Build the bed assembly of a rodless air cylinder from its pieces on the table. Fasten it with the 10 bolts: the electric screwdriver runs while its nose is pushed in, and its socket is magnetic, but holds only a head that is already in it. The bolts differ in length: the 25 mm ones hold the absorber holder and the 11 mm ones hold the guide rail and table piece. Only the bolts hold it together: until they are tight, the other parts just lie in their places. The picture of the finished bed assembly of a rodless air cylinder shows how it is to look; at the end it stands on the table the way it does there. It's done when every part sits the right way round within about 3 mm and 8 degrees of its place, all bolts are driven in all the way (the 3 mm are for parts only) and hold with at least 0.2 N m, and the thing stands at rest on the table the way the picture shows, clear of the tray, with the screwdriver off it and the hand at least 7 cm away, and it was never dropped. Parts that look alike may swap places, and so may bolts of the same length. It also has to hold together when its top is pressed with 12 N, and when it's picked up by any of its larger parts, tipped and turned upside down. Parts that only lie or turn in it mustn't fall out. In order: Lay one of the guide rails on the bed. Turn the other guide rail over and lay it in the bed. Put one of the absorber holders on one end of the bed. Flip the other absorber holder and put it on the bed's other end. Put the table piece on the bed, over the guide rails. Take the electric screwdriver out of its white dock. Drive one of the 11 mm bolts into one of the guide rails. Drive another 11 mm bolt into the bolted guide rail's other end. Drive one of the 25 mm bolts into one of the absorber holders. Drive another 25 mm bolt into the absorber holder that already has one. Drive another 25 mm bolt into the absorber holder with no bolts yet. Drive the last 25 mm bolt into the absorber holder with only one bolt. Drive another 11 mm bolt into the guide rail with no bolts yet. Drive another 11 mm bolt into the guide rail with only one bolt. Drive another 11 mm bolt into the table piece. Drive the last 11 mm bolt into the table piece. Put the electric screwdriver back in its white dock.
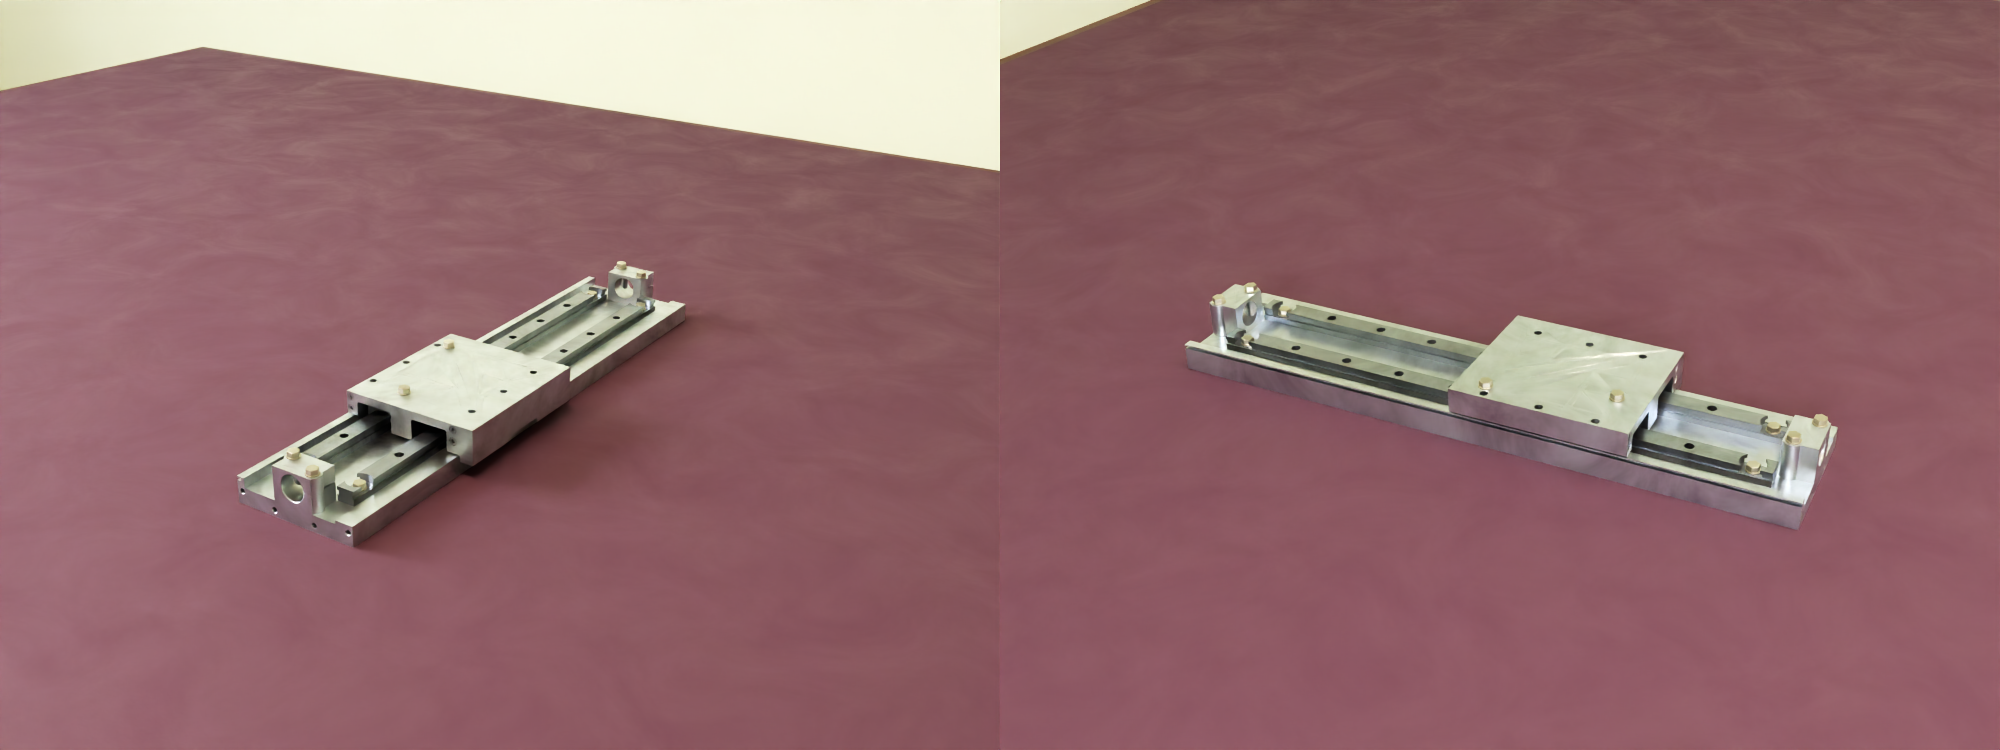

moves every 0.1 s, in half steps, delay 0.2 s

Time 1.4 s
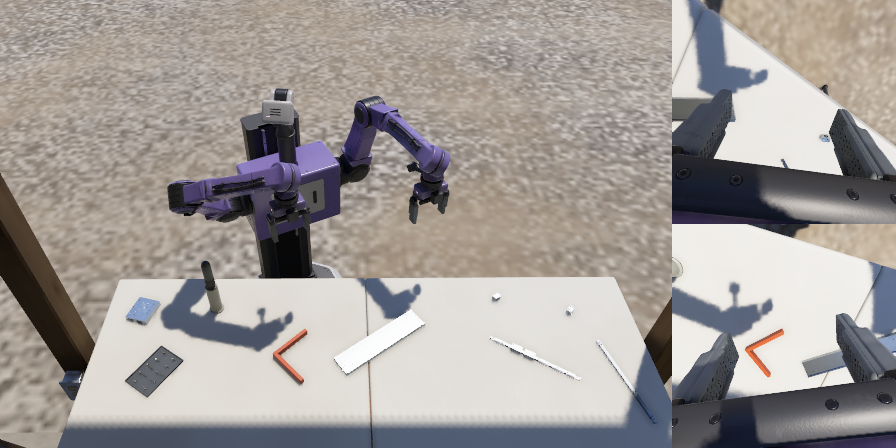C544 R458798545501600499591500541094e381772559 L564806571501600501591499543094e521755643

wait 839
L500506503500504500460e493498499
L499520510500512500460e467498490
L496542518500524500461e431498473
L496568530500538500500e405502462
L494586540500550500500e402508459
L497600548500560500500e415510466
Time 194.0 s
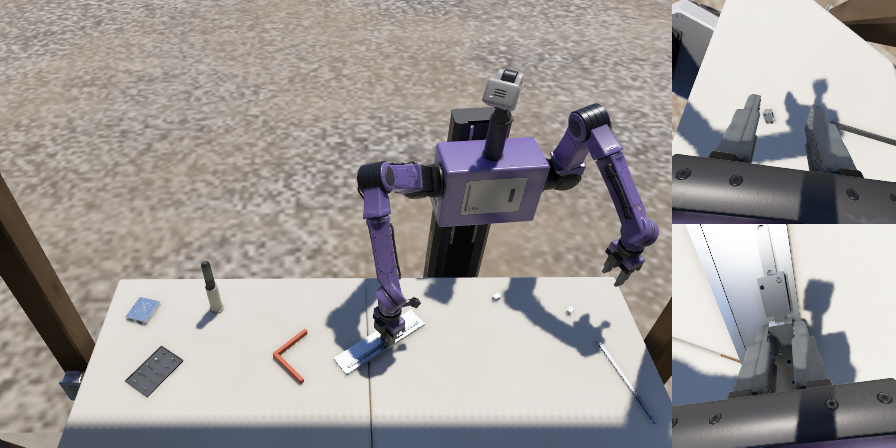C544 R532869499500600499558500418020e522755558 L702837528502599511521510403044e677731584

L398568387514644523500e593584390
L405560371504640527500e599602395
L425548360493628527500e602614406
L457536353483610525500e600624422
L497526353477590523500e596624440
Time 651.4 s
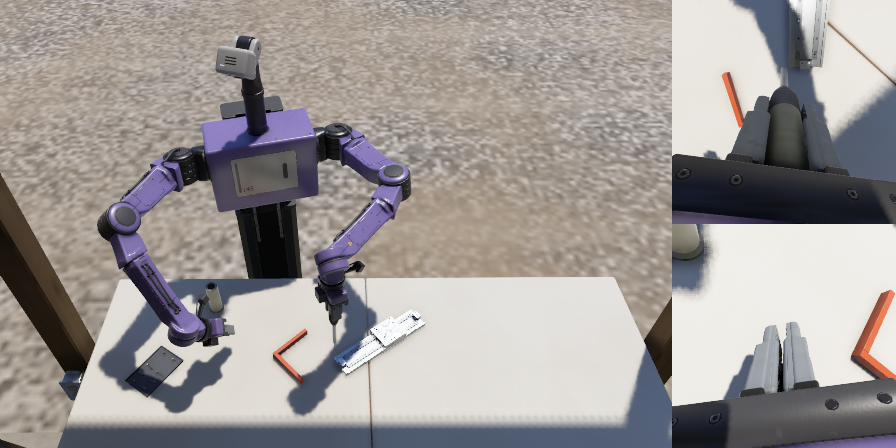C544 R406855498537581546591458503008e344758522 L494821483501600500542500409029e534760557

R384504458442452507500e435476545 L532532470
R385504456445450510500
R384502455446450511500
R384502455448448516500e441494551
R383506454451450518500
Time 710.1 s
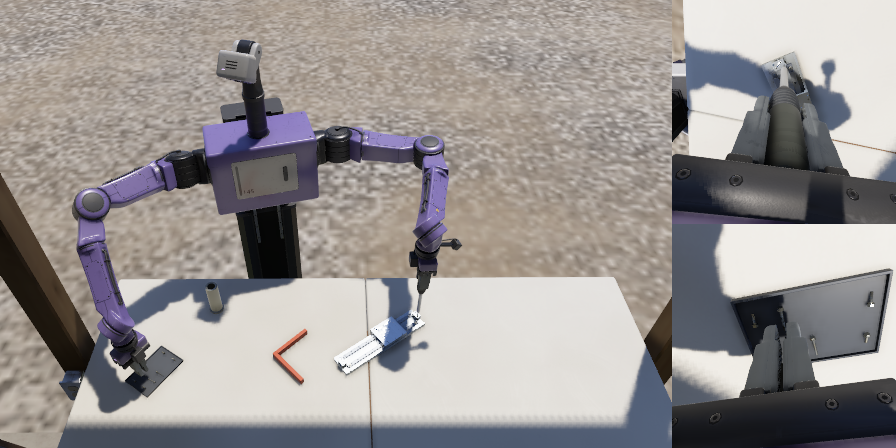C544 R347866470508600494556500583008e322761537 L556825518500600499506499400029e565766602

L500504500
hold
hold
hold
hold
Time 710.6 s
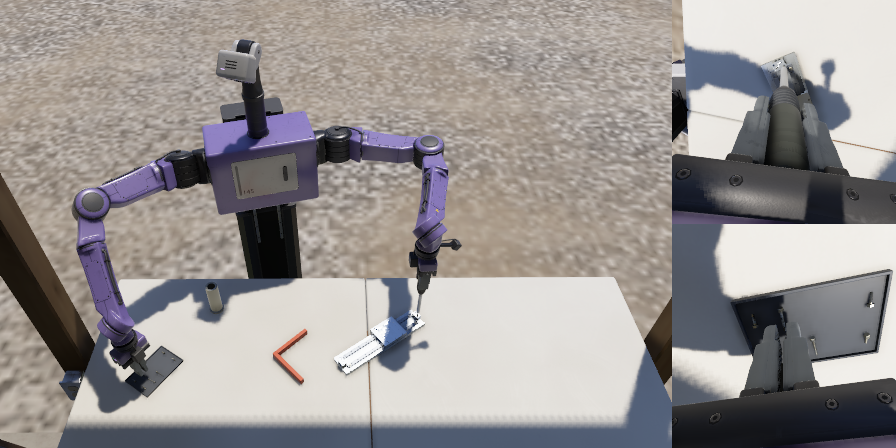C544 R347866470508600494556500583008e322761537 L556825518500600499506499400029e565766602

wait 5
L501502501
hold
L503502500
hold
hold
L500502500
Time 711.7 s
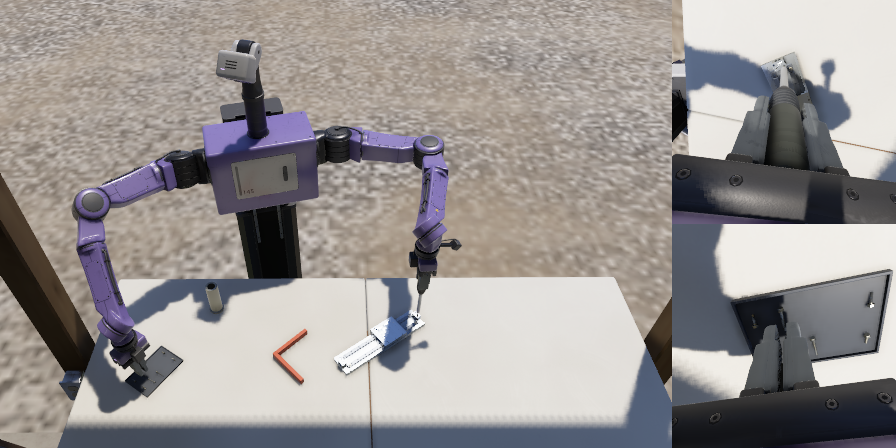C544 R347866470508600494556500583008e322761537 L556825518500600499506499400029e565766602

L499504501
hold
hold
hold
hold
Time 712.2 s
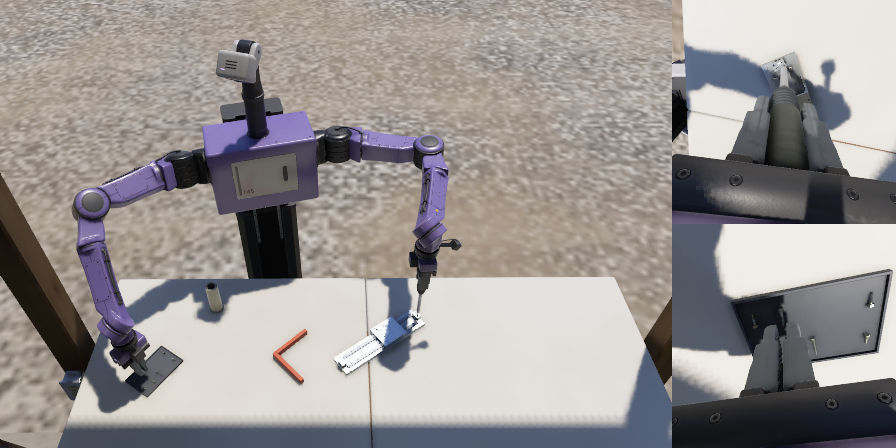C544 R347866470508600494556500583008e322761537 L556825519500600499506499400029e565766602

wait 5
L500502500
L500498500
L500496500
hold
hold
hold
L500498500
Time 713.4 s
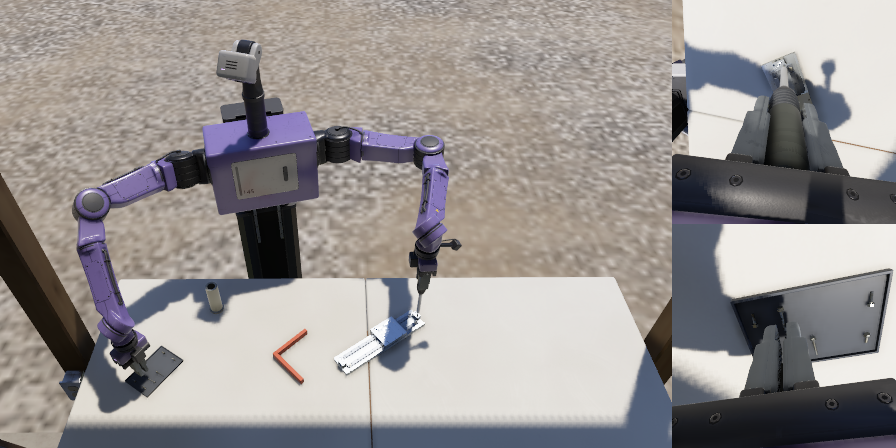C544 R347866470508600494556500583008e322761537 L556825518500600499506499400029e565766602

L500500500
L500502500
L500504500
hold
hold
hold
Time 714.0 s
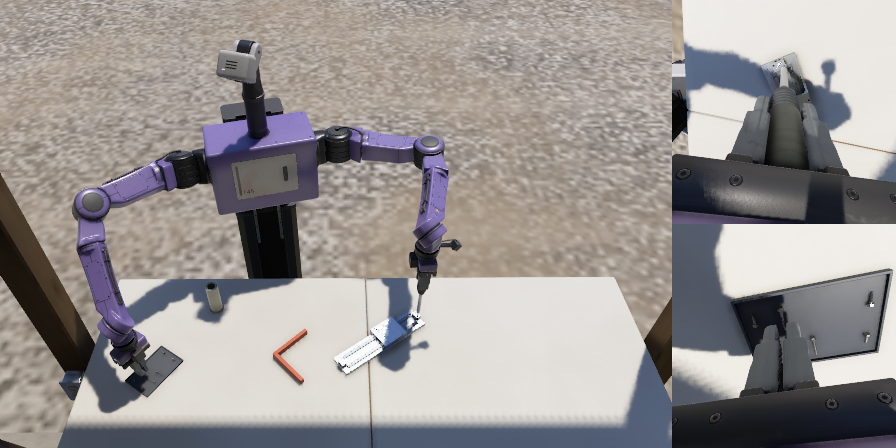C544 R347866470508600494556500583008e322761537 L556826518500600499506499400029e565766602

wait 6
L500500500
L500504500
L500508500
L499510501
L499510501
L499508501
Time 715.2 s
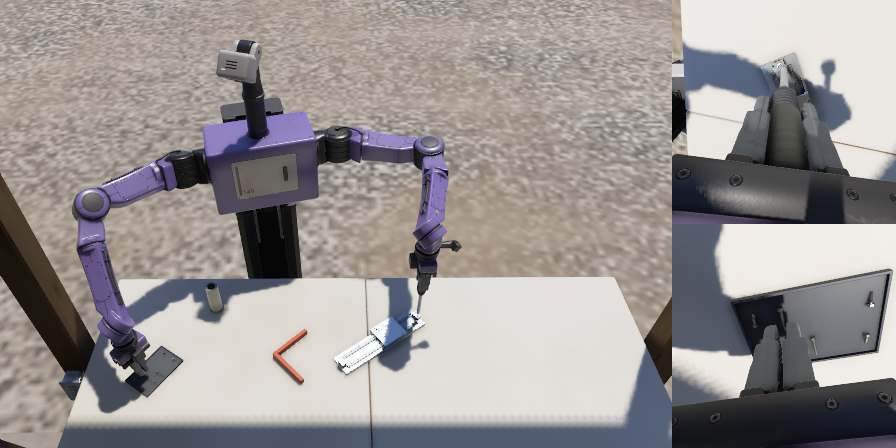C544 R347866470508600494556500583008e322761537 L556827518500600499506499400029e565767602

L500506500
L500506500
L500506500
hold
L499504501
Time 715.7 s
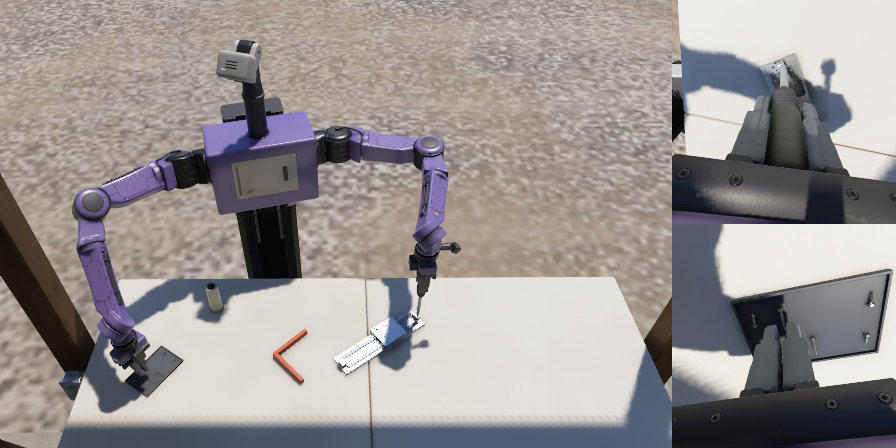C544 R347866470508600494556500583008e322761537 L556829518500600499506499400029e565767602

hold
L499504501
L501502501
L501502501
hold
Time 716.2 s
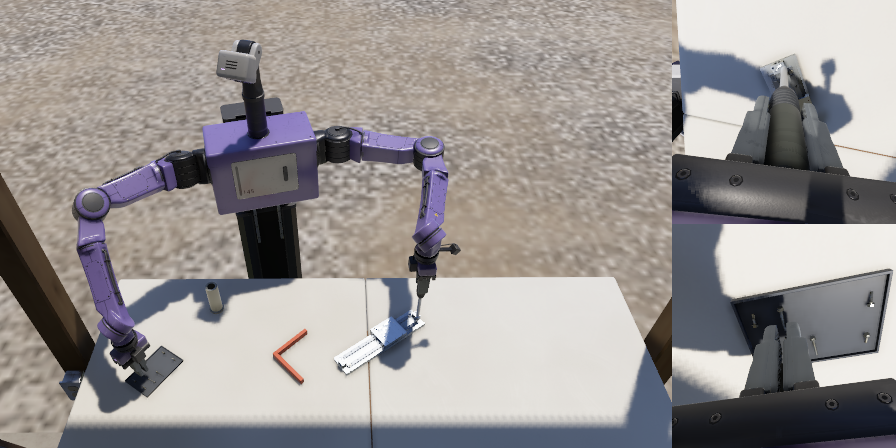C544 R347866470508600494556500583008e322761537 L556830518500600499506499400029e565767602

L500502500
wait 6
L499502501
hold
hold
L499500501
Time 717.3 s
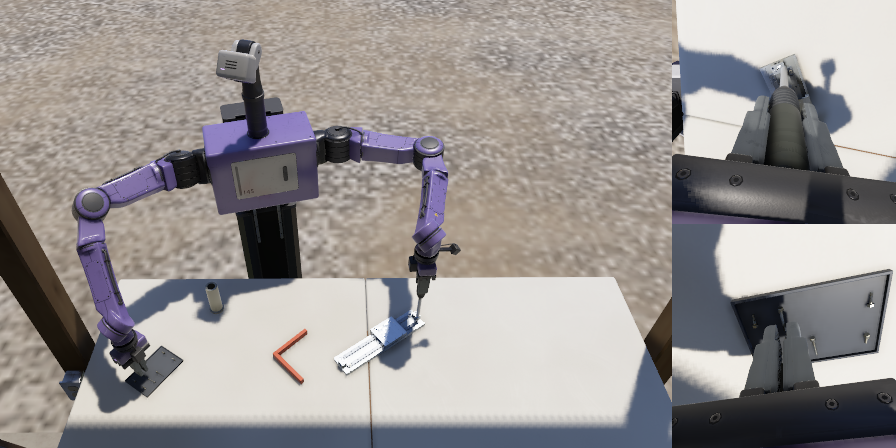C544 R347866470508600494556500583008e322761537 L556830518501600499506499400029e565767602

hold
L500502500
hold
hold
hold
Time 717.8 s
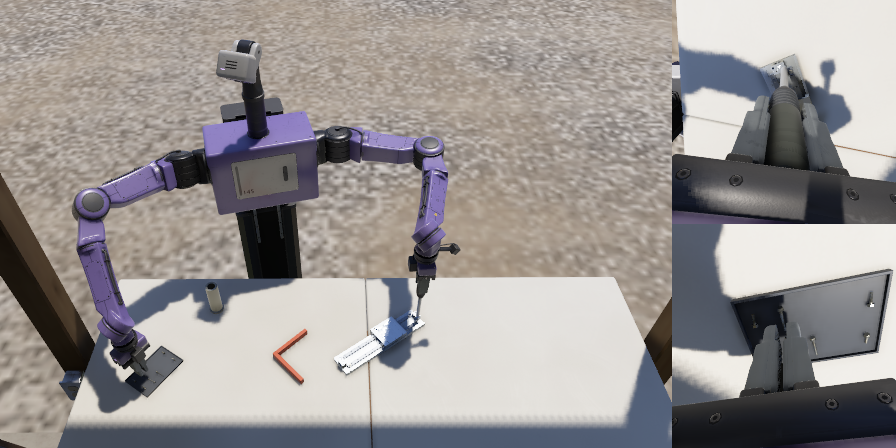C544 R347866470508600494556500583008e322761537 L556830518501600499506499400029e565767602

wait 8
L499500501
hold
L497500503
L499500501
hold
L500502500
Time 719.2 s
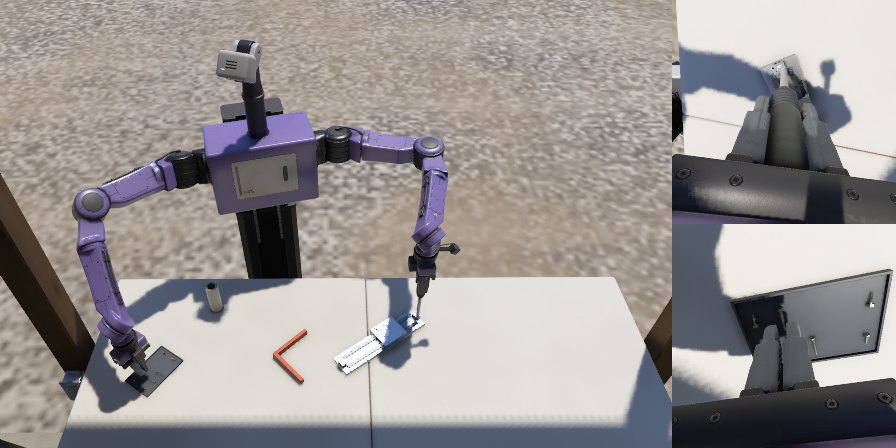C544 R347866470508600494556500583008e322761537 L556830519501600499506498400029e565767602

hold
hold
L500502500
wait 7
L501500499
hold
L503500500
hold
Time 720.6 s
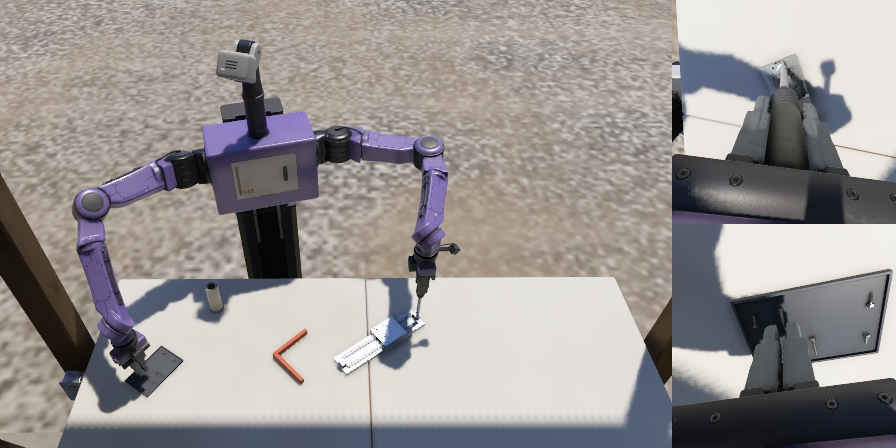C544 R347866470508600494556500583008e322761537 L556830518501600499506499400029e565767602

hold
L499502501
hold
hold
hold
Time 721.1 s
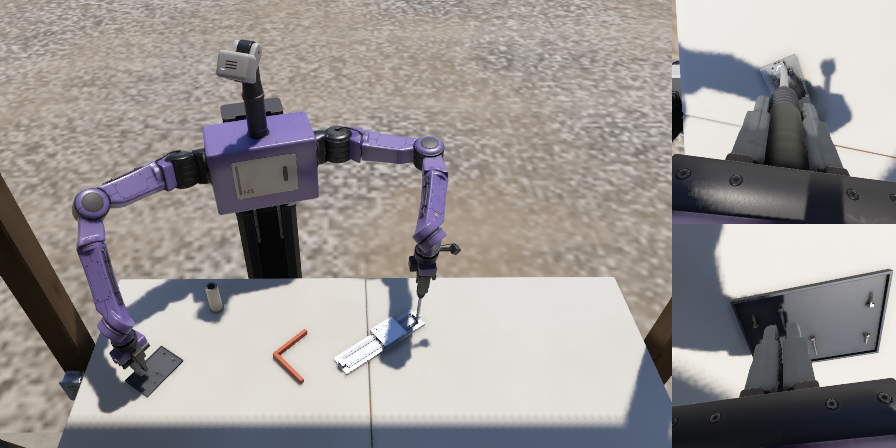C544 R347866470508600494556500583008e322761537 L556830518500600499506499400029e565767602

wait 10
L500504500
L500508500
L500510500
L499510501
L500510500
hold
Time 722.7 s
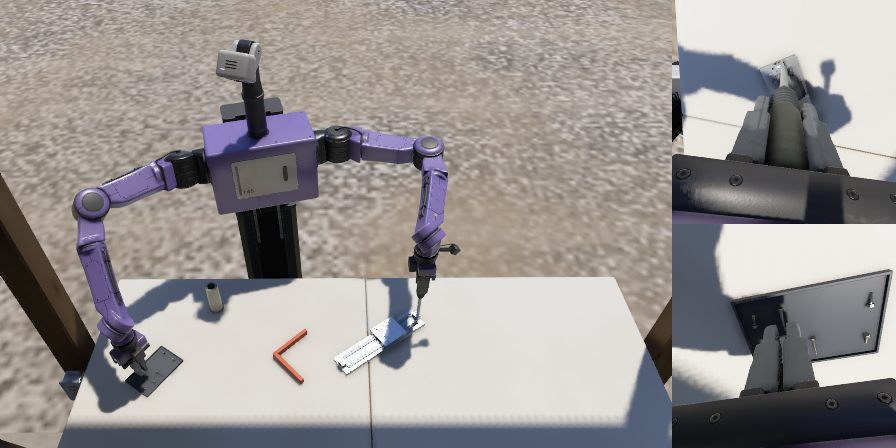C544 R347866470508600494556500583008e322761537 L556830518501600498506498400029e565767602

hold
L500508500
hold
hold
L500508500
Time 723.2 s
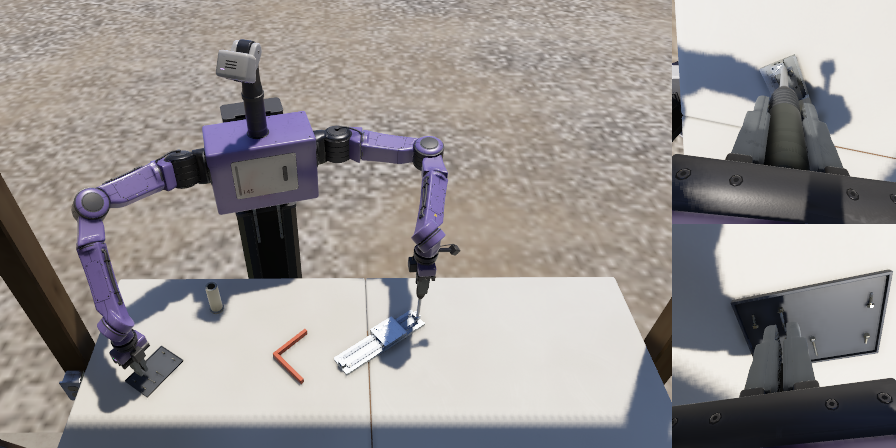C544 R347866471508600494556500583008e322761537 L556830518501600499506499400029e565767602

hold
hold
L500508500
hold
L500508500500500500500
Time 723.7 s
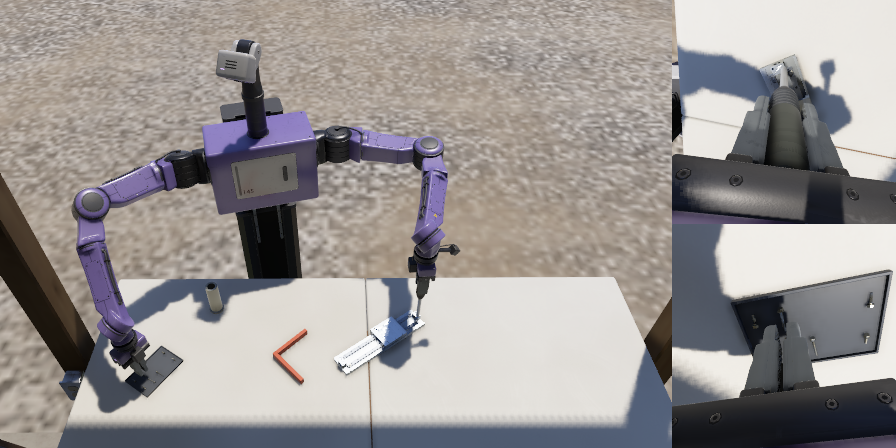C544 R347866471508600494556500583008e322761537 L556831518501600499506499400029e565767602

hold
L500508500
hold
L501508501
hold
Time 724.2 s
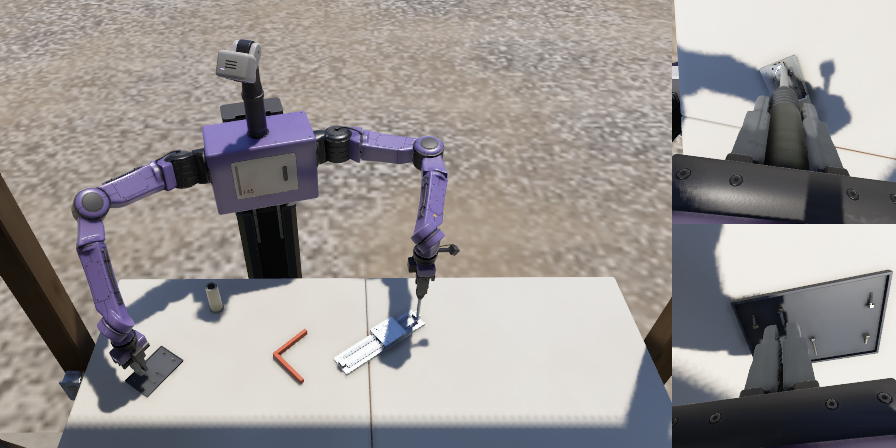C544 R347866471508600494556500583008e322761537 L556831518501600499506498400029e565767602

hold
hold
L501510499
hold
hold
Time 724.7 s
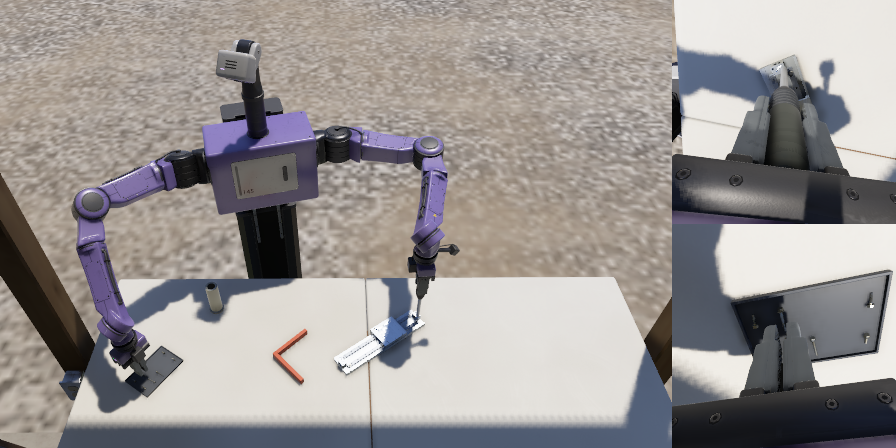C544 R347866471508600494556500583008e322761537 L556831519501600498506498400029e565767602

hold
hold
hold
hold
L501508501
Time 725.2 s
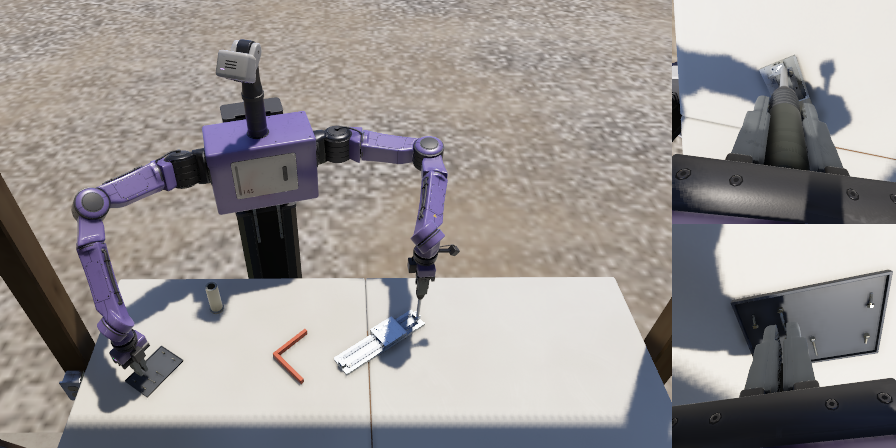C544 R347866471508600494556500583008e322761537 L556831518501600499506498400029e565767601

hold
hold
hold
hold
L501508499
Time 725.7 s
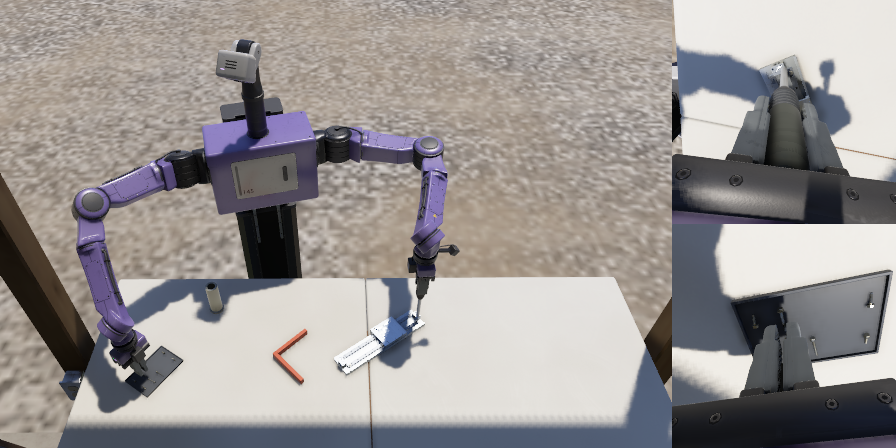C544 R347866471508600494556500583008e322761537 L556831519501600498506498400029e565767602

hold
L501510499
hold
hold
L501508501
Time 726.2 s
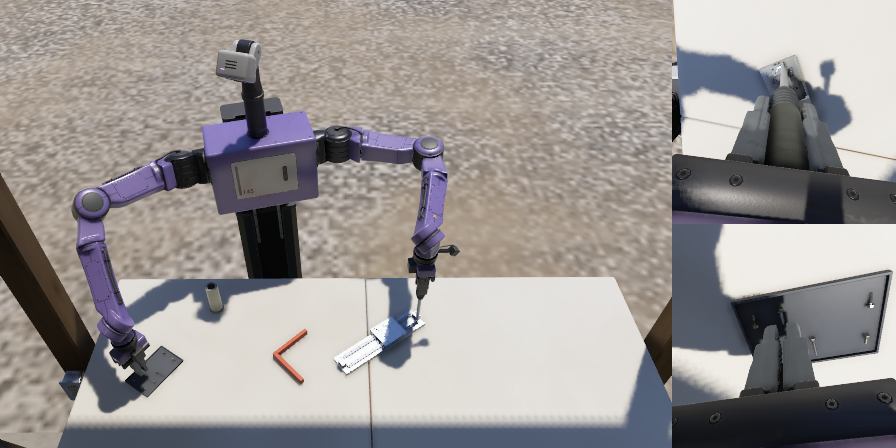C544 R347866471508600494556500583008e322761537 L556831518501600499506499400029e565768601

hold
hold
hold
hold
hold
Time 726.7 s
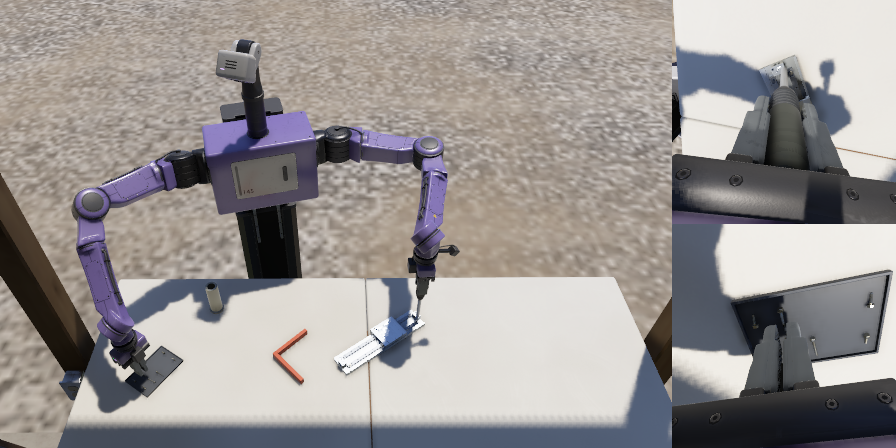C544 R347866471508600494556500583008e322761537 L556832519501600498506498400029e565768602

hold
L501508499
hold
hold
L501510501
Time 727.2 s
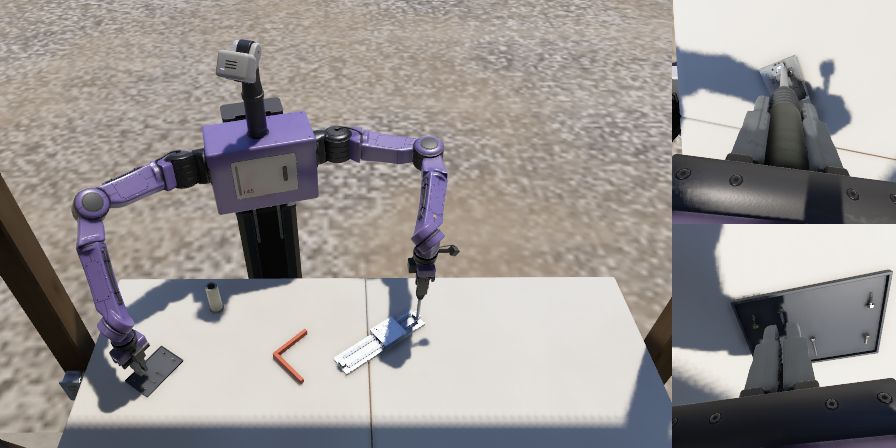C544 R347866471508600494556500583008e322761537 L556832519501600498506498400029e565768602

hold
hold
L500508500
hold
hold
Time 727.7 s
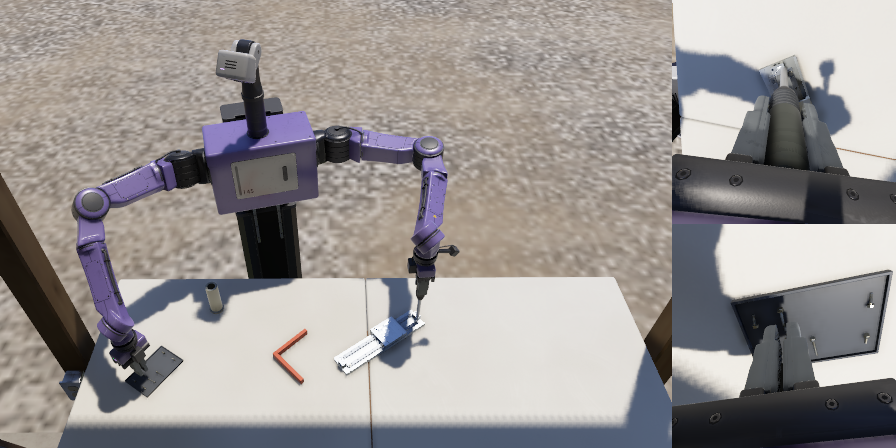C544 R347866471508600494556500583008e322761537 L556832519501600498506498400029e565768602

L501508499
hold
hold
L500510500
hold
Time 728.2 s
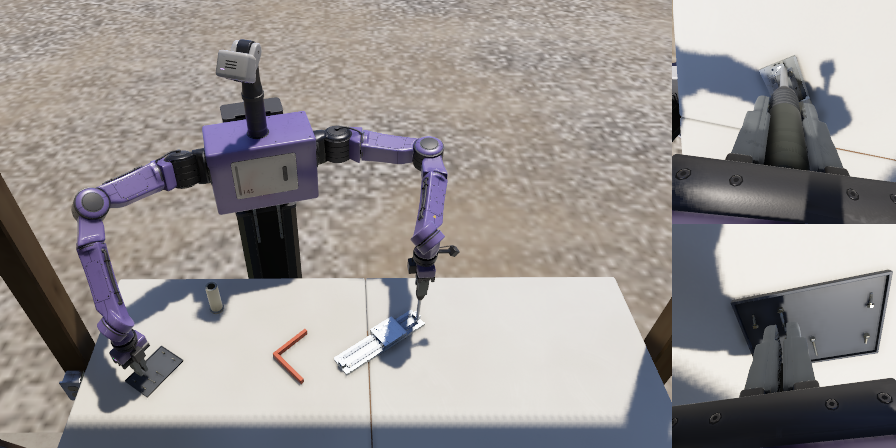C544 R347866471508600494556500583008e322761537 L556832518501600499506498400029e565768601

hold
hold
hold
hold
hold
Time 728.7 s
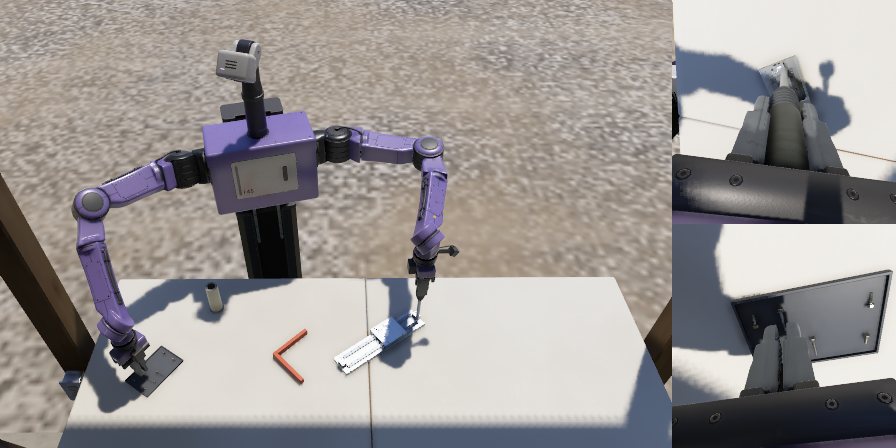C544 R347866471508600494556500583008e322761537 L556832518501600498506498400029e565768601

hold
hold
hold
hold
hold
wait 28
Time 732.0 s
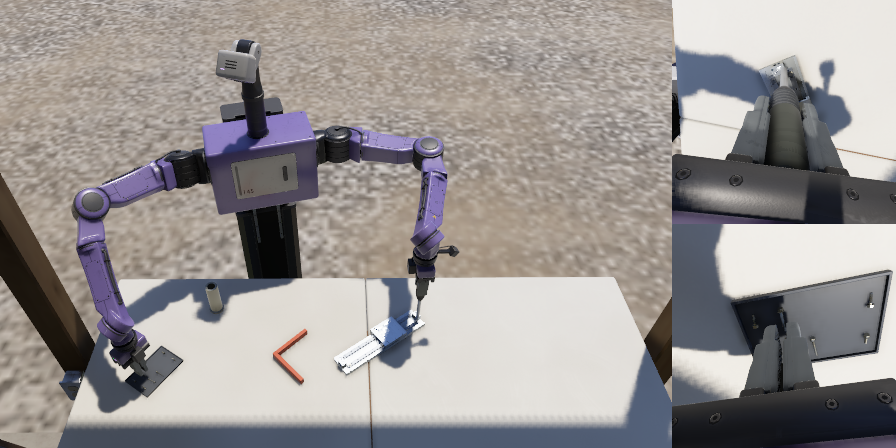C544 R347866471508600494556500583008e322761537 L556832518501600498506498400029e565768601

hold
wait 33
L501506501
R500506500 L501498501
R500512500 L501486501
R501522501 L501470501
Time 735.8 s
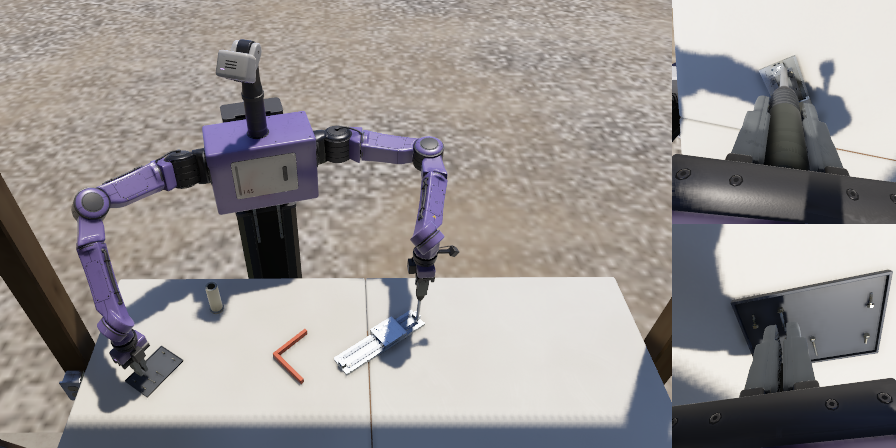C544 R347866471508600494556500583008e322761537 L556832519501600498506498400029e565768602

R501526501 L501458501
R500526500 L500442500
R499522501 L499446501
R499516501 L497462500
R500510500
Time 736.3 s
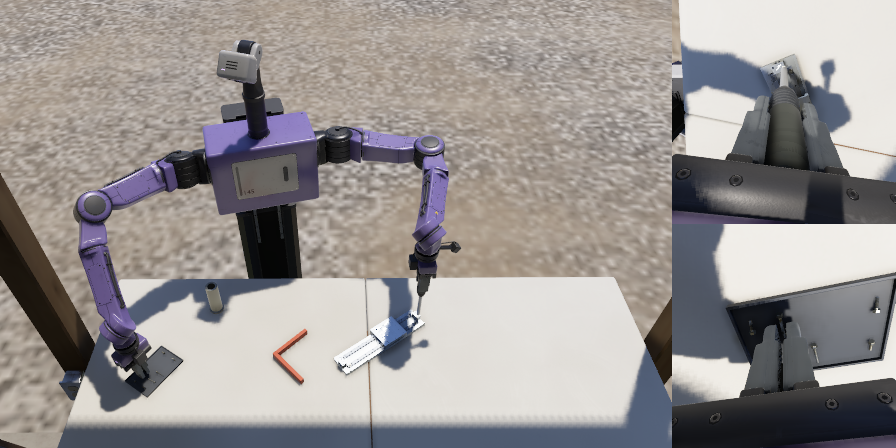C544 R347870471508600495556500583008e324763535 L556825519501600499506498400029e565765602

R500506500
R500504500
hold
L500498500
hold
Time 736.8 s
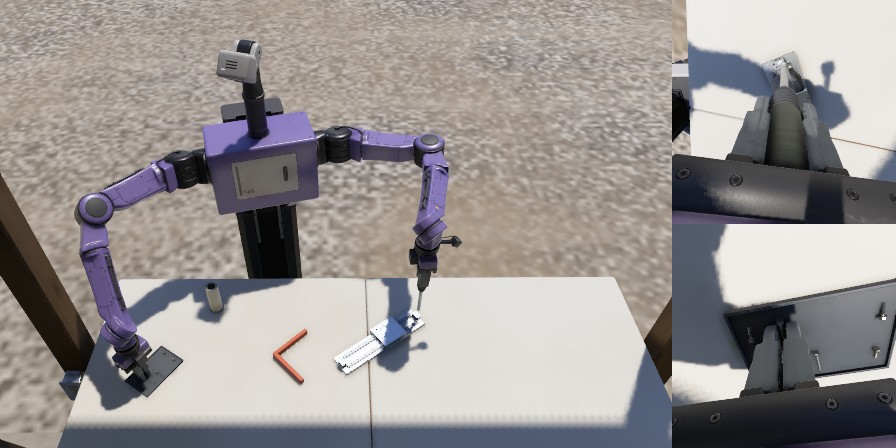C544 R347872471508600494557500582008e324763535 L556822519501600499506499400029e565765602

hold
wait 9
R500504500500500500492
hold
hold
hold
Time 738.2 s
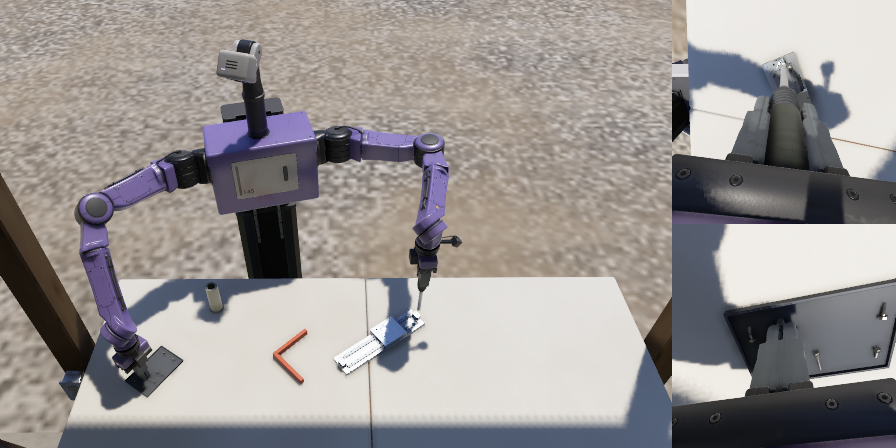C544 R347872471508600494557500582002e324763535 L556822519501600499506499400029e565765602

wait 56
R500502500 L499496499
R500486500 L494482500e500504500
R504466504501502499500 L487464501
R527450518511512494500 L460454509
R558446541521524490500 L429452517
R591458562535538484500 L398462523
R613474576544546482500 L380472521
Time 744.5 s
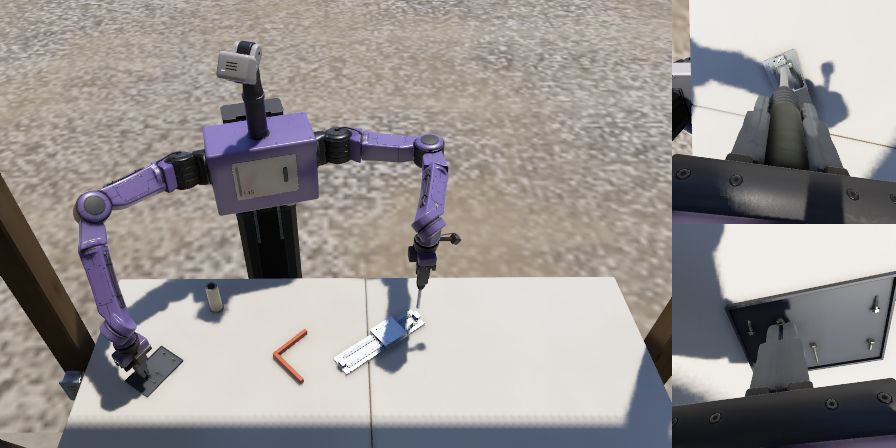C544 R349867472509600496559498581002e323760537 L553817519501600498506498400029e565764603

R625488582551550483500e532492470 L370482523501498501500
R630492585554550483500 L366486521e491488472
R632494586557550486500 L364488523
R633492587558550490500 L364488523
R633490587561550493500 L364486523
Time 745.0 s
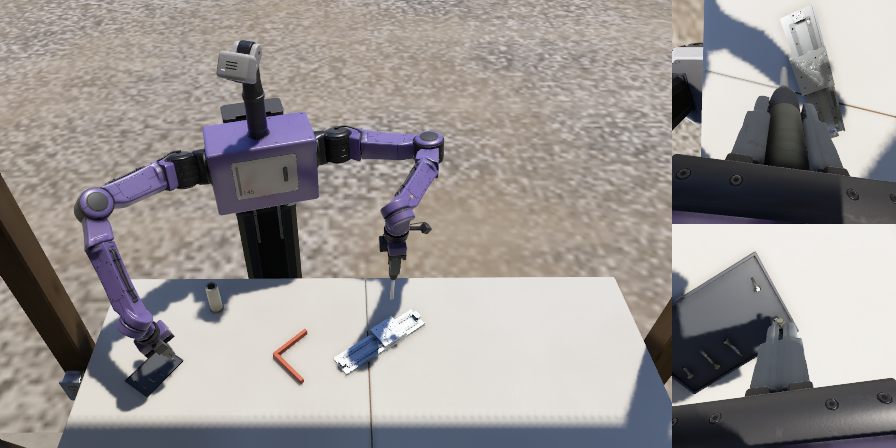C544 R372862487523595521579470553002e328758532 L529812523501600498507498400029e564761599

R633488587562548497500 L364486523e476478439
R632488586564546498500 L364488523
R632488586565544500500e558526462 L364488523
R632488583565540503500 L363488524
R632486583568538506500 L363488524e449468421
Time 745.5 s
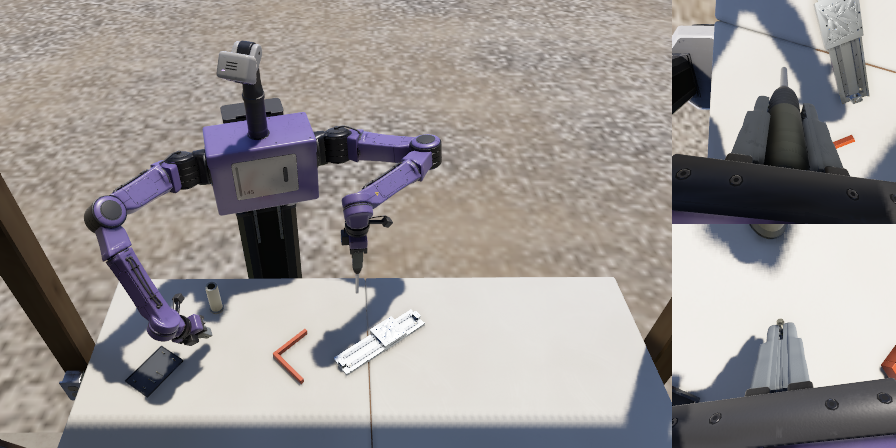C544 R398860504537580548588454509002e340760524 L502810528501600499507499400029e559756587

R630486585568536508500 L363488524501498501500
R630486585569532510500 L367488523
R629488583569530513500e569558476 L373492523e428470425
R629486583571526514500 L376496523
R625486579569522515500 L385502521
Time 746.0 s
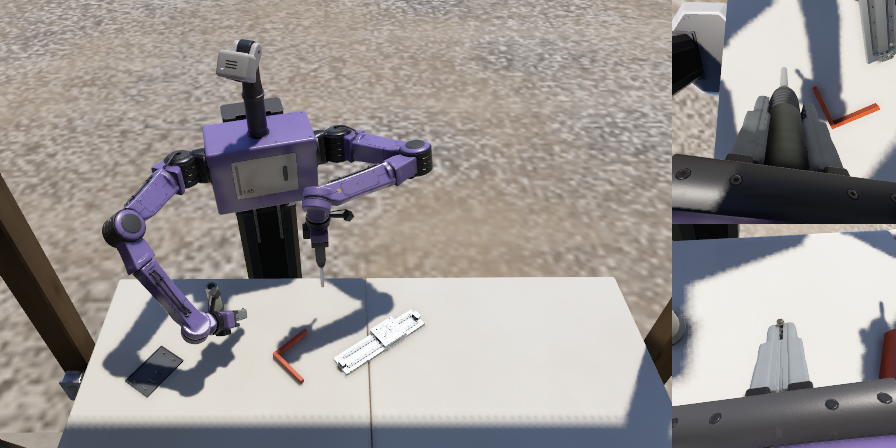C544 R427857522549552570587467464002e354768517 L473808533501600499508499400029e547749571

R619484576569518515500 L395506520e428486442
R601486561558514513500 L414510516
R578490547544510510500 L431510513
R548494528527506507500 L456508507
L476504504
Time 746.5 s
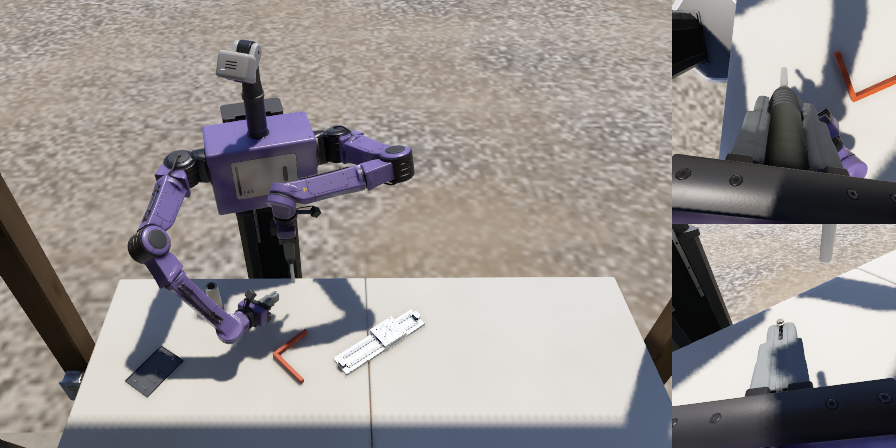C544 R447854535554526580584494446002e368780516 L454809536501600499508499400029e533746560

hold
hold
R501500501
hold
hold
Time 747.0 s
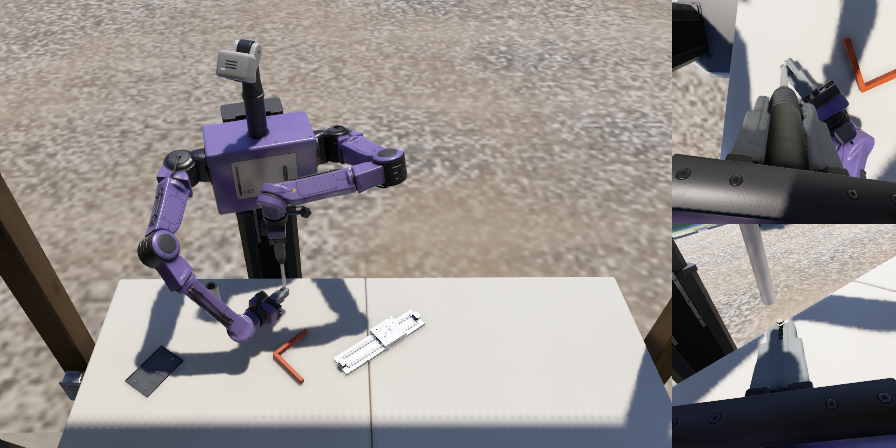C544 R452853538555520581583501444002e370781516 L450810537500600499508499400029e531746559

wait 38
L501502501
L503506500
L506512500500502500500
L506516500
L506518500
L504516501
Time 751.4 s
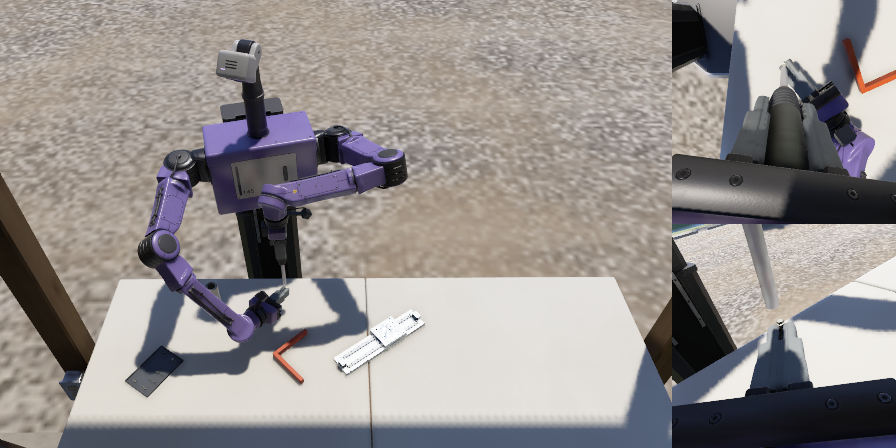C544 R452853538555520581583501444002e370781516 L451811537500600499507499400029e531746559

L501512501
L500510503
L500506500
L500504500
L500504500
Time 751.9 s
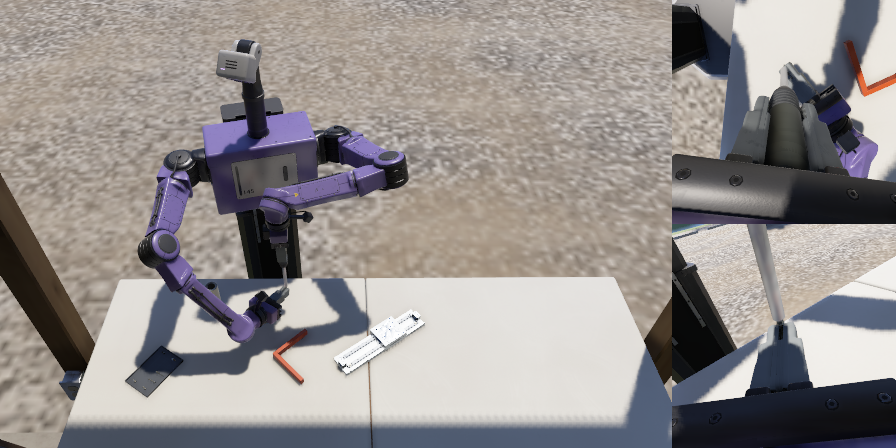C544 R452853538555520581583501444002e370781516 L451814537500600499507499400029e532748558

hold
L500502500500504500500e501512499
L500500500500508500500
L500500500500510500500
L500500500500512500500
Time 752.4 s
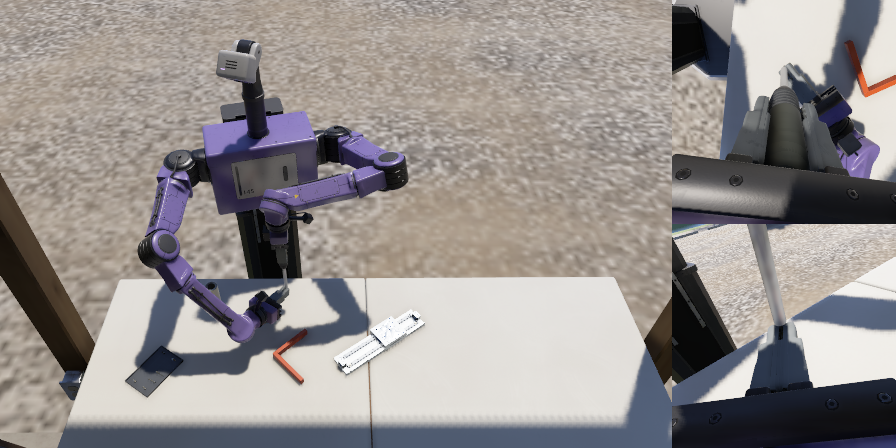C544 R452853538555520581583501444002e370782516 L451815537501600500505500400029e532749558

hold
hold
hold
hold
hold
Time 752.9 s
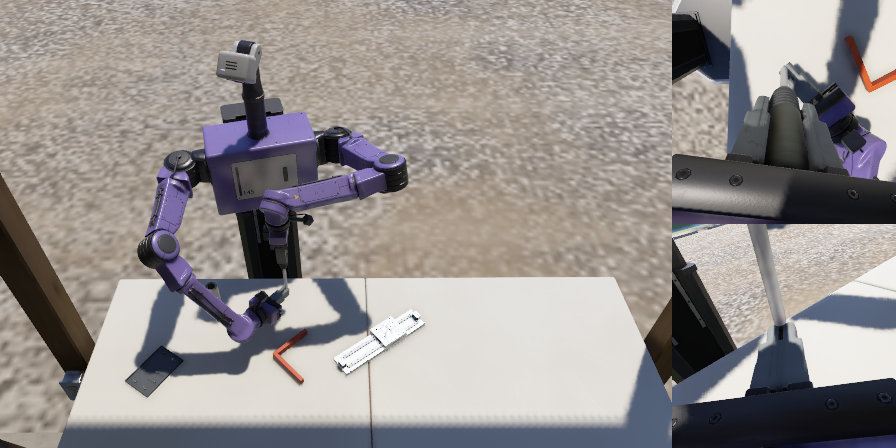C544 R452853538555520581583501444002e370782516 L451815537500600500500500400029e532750558

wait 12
R500500500500500500514
R500500500500500500507
hold
hold
R493498493
R483496477
R465494459493500499500 L508494500
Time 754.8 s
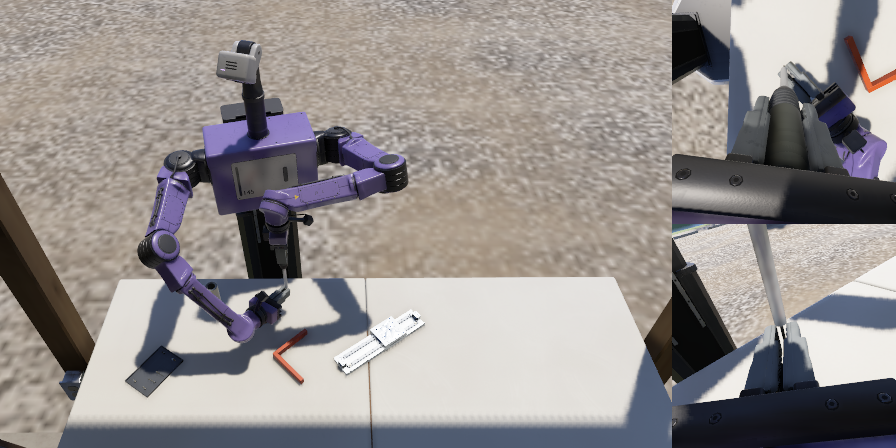C544 R452853537555520581583501444008e370782516 L451816537501600500500500400029e532750558

R445496442479496493500 L523486497
R426500435460492489500 L549484493
R415504432443486483500 L579488489e564508544
R409506435433482482500e436442507 L607496486
R407508435429478480500 L626502484
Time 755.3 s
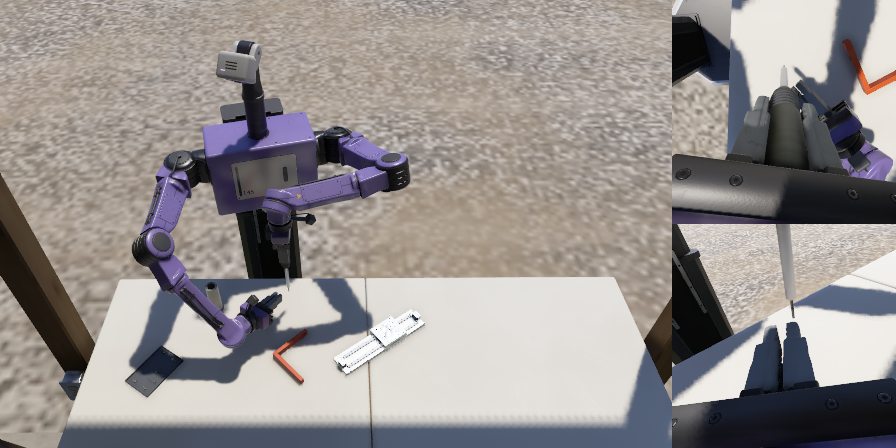C544 R442853528554528579584491447008e363776516 L456814536500600499500499400029e537750561

R405508437426474480500 L636504483
R405508437426470483500 L637504484e579530590
R402506437428466485500 L639502483
R404506435429462489500 L637500484
R402504434431458490500 L639500483
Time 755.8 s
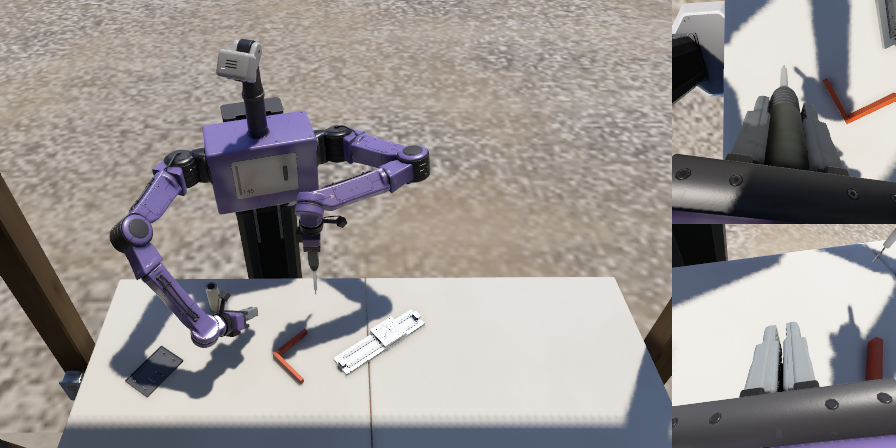C544 R423855515548558566587458474008e350765519 L481814533500600499500499400029e554756578

R402504434434456493500 L639500483
R399504434435454497500 L639500483e537526579
R401504432436452499500 L639500483
R401504432438450503500e451478533 L639502483
R401504432439448504500 L640502481
